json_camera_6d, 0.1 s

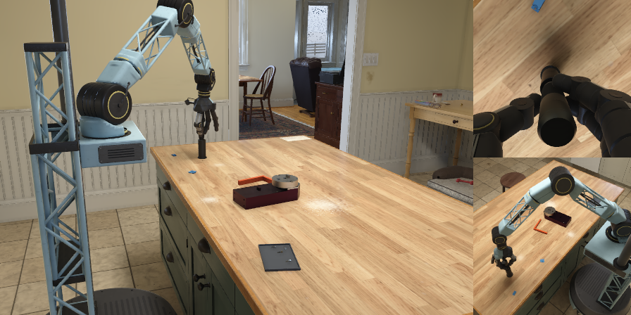R -170 -133 2221, -6 94 33, 40 -28 87, 20, tips 0 -22 175, 30 9 178, 0 21 177, -30 95 176. Camera 1362, 0 -96 -26
{"arm": {"position": [-0.170, -0.133, 2.221], "rotation": [-0.915, -0.179, 0.362, 0.400, -0.278, 0.873], "gripper": 0.020, "thumb": [0.000, -0.022, 0.175], "index": [0.030, 0.009, 0.178], "middle": [0.000, 0.021, 0.177], "ring": [-0.030, 0.095, 0.176]}}

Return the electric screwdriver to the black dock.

{"arm": {"position": [-0.169, -0.132, 2.222], "rotation": [-0.915, -0.180, 0.362, 0.400, -0.278, 0.873], "gripper": 0.004, "thumb": [0.000, -0.004, 0.168], "index": [0.030, 0.001, 0.175], "middle": [0.000, 0.000, 0.168], "ring": [-0.030, 0.095, 0.176]}}
